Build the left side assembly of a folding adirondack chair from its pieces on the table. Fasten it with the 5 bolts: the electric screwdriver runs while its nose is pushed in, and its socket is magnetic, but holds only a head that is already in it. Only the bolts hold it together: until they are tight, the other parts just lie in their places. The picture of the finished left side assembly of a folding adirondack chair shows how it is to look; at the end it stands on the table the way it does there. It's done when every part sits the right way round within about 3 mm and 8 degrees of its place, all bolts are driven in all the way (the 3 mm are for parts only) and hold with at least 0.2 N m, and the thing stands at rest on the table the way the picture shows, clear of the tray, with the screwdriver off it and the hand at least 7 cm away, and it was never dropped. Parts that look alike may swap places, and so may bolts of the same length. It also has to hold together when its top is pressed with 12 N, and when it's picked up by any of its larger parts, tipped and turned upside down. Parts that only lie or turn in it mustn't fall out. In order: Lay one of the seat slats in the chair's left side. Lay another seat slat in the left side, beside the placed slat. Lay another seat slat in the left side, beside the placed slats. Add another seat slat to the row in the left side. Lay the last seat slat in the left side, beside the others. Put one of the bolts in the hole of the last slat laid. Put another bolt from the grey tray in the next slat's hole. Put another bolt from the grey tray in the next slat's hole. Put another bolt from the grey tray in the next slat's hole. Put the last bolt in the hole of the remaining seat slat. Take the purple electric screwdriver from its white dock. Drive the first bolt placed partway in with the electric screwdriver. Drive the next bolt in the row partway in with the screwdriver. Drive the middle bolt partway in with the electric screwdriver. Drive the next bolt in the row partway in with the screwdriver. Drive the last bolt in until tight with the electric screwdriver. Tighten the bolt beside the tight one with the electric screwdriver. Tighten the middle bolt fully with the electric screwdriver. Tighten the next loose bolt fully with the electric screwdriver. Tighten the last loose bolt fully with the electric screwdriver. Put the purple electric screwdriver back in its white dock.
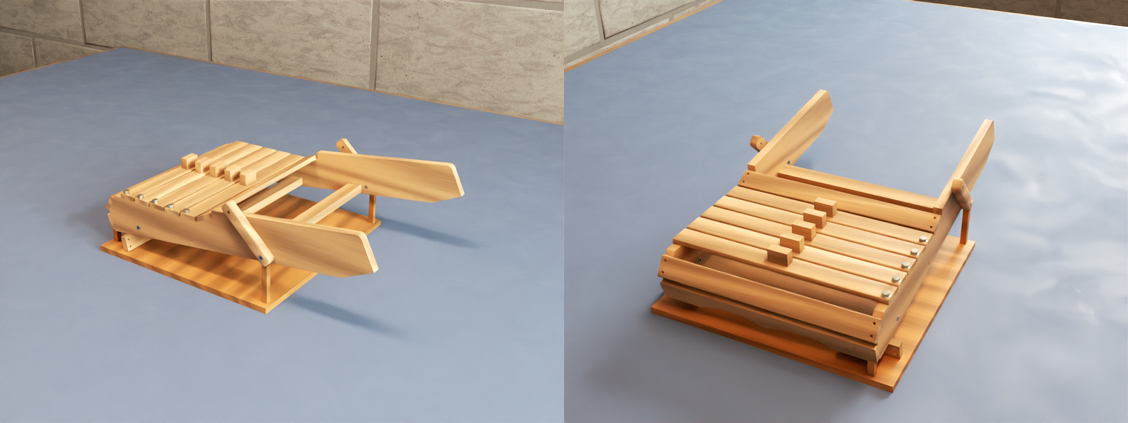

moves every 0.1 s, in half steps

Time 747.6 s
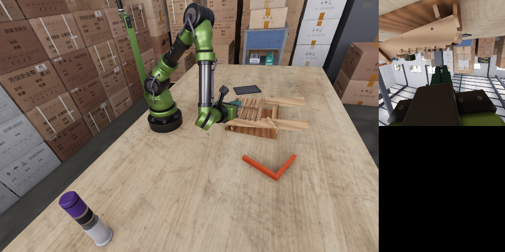C537 R542597411568519571427511567006e506516406

R492516467507522493500
R495518479504514495500
R497518488502508497500
R497516493
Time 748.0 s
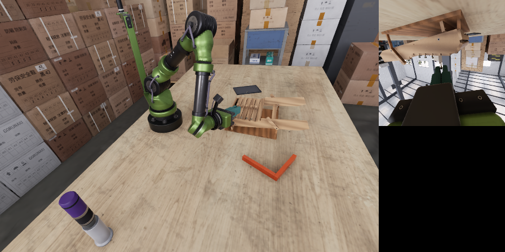C537 R541601407575514565434511574006e507521399

R500514497500502500500
R500512500
R500508500
R500506500
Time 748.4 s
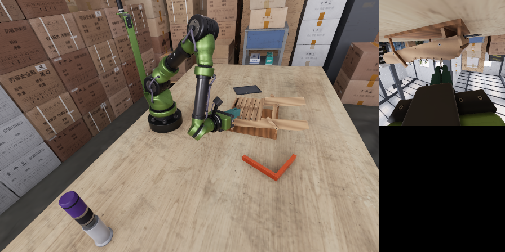C537 R541603406575514564434511575006e508523397

R501504498
R500504500
hold
hold
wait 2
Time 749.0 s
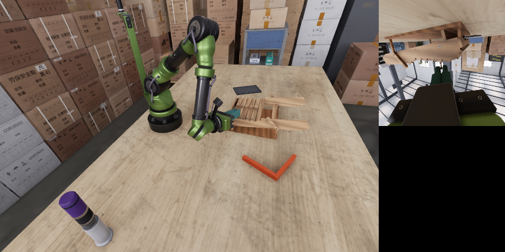C537 R541604406575514564434511575006e508523397

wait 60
R500502500
hold
R500502500
R500504500
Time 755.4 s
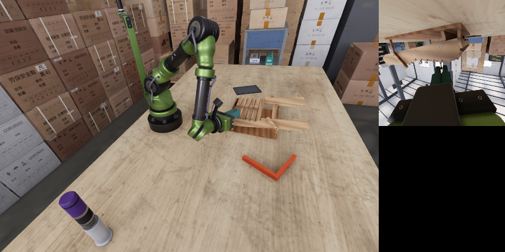C537 R541604406575514564434511575006e508524397

R500504500
R500502500
R499502502
hold
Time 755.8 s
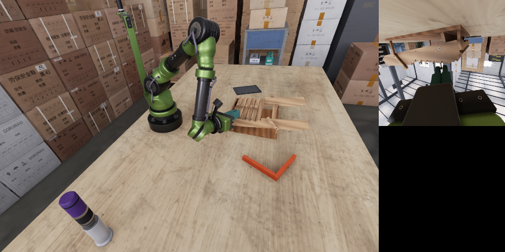C537 R541605407575514564434511575006e509524396

R500502500
hold
hold
R501502498
hold
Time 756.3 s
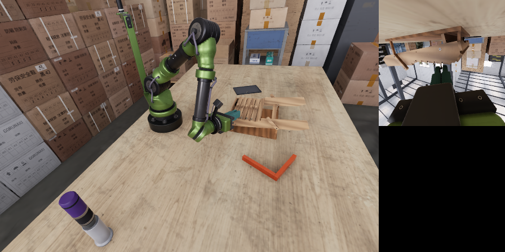C537 R541605406575514564434511575006e509525396

hold
R500502500
R500504500
R500504500
R499504502
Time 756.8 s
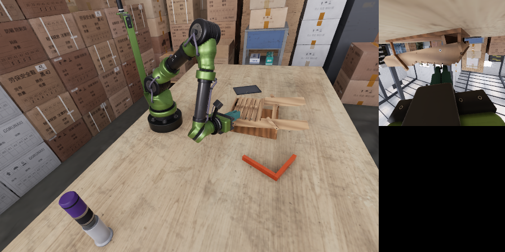C537 R541606406575514564434511575006e509525396

hold
hold
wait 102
R500500500500500500514
R500500500500500500507
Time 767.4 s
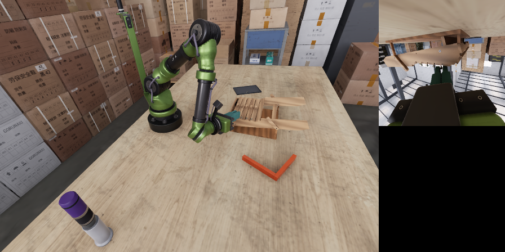C537 R541606406575514564434511575006e509526395

hold
hold
hold
hold
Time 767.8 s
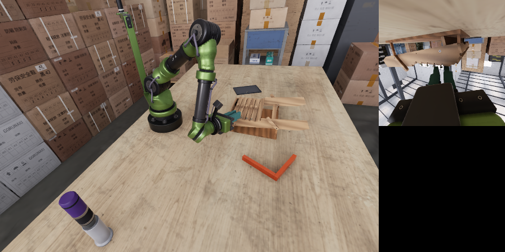C537 R541606406575514564434511575013e509526395

R498494496
R494486488e496494505
R494478491498500503500
R499470504493500510500
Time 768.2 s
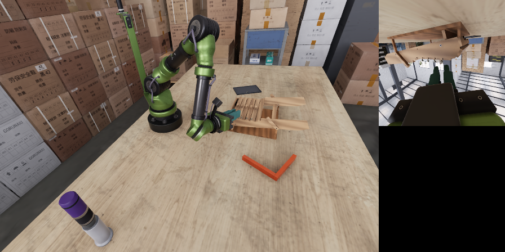C537 R540603405575517564434511575013e508523397

R514474525488500516500
R534484545482500521500e506458621
R547492561480500525512e491458635
R552498575478502526500e459450618
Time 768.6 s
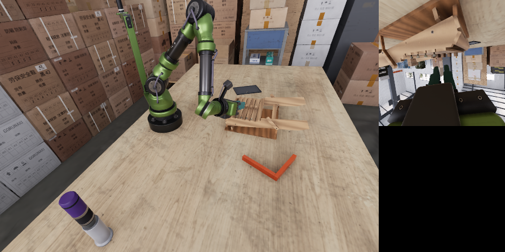C537 R548600416570538560432509573013e508514420

R554502579477502528500e438450603
R555504582478502531500
R552506585476502530500
R547508588476502530500
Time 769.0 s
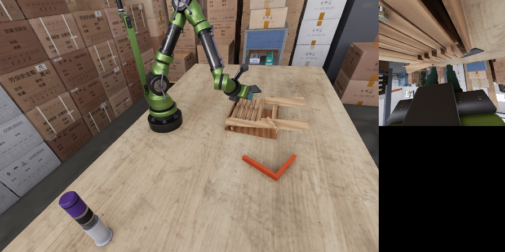C537 R560601434560562551431507573025e495506442

R545508587476500530500
R542510585476500530500
R539510585476502530500
R534508589477502528500
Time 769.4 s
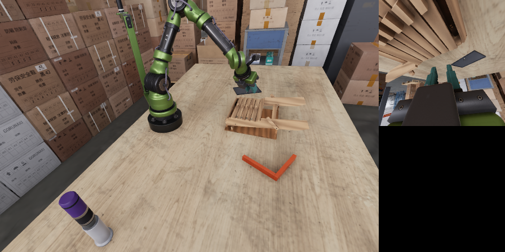C537 R569603453544582538430504572025e489507457

R530506591476500527500
R527504586476500527500
R521508587476500530500e511562580
R517514589476500530500
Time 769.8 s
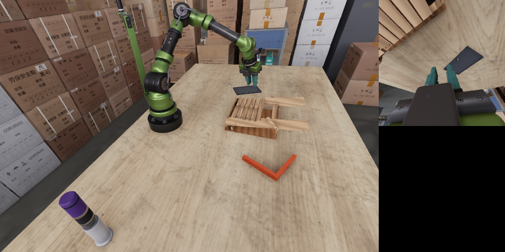C537 R575604472524595521429502570025e490517474

R513526591477500528500
R510536591478500526500
R507546579481500523500
R502554558485500517500
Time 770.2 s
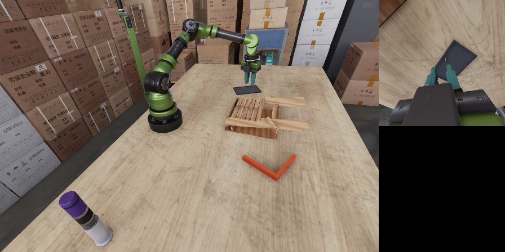C537 R577612490506600506429500570025e497534485

R500554537491498509500
R503544520498498503500
R504532508
R503520502500500500500
